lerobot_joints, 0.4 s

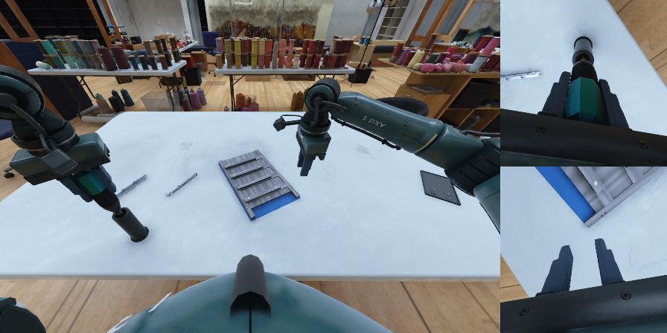R joints 83 36 -75 96 -94 102 -31, 480 -156 152, -1 0 -100, 100 0 -1, 30. L joints 127 77 -114 123 -77 96 -101, 349 332 202, 0 0 -100, -56 83 0, 33. Torso joints 312. Base. Head 0 42. Camera 113 0 487, 74 0 -67, 0 -100 0
{"right_j1.pos": 83.1, "right_j2.pos": 36.0, "right_j3.pos": -74.7, "right_j4.pos": 95.7, "right_j5.pos": -94.3, "right_j6.pos": 102.3, "right_j7.pos": -31.5, "right_grip.pos": 27, "left_j1.pos": 127.1, "left_j2.pos": 77.1, "left_j3.pos": -113.9, "left_j4.pos": 122.8, "left_j5.pos": -76.6, "left_j6.pos": 96.4, "left_j7.pos": -101.0, "left_grip.pos": 30, "t1.pos": 312.4, "forward.pos": 0.0, "left.pos": 0.0, "turn_left.pos": 0.0, "pan.pos": 0.1, "tilt.pos": 42.0}

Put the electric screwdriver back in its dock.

{"right_j1.pos": 83.1, "right_j2.pos": 36.1, "right_j3.pos": -74.7, "right_j4.pos": 95.8, "right_j5.pos": -94.3, "right_j6.pos": 102.3, "right_j7.pos": -31.5, "right_grip.pos": 27, "left_j1.pos": 125.6, "left_j2.pos": 77.4, "left_j3.pos": -114.4, "left_j4.pos": 123.7, "left_j5.pos": -78.1, "left_j6.pos": 94.9, "left_j7.pos": -100.5, "left_grip.pos": 0, "t1.pos": 312.5, "forward.pos": 0.1, "left.pos": -0.2, "turn_left.pos": 0.0, "pan.pos": 0.1, "tilt.pos": 41.9}
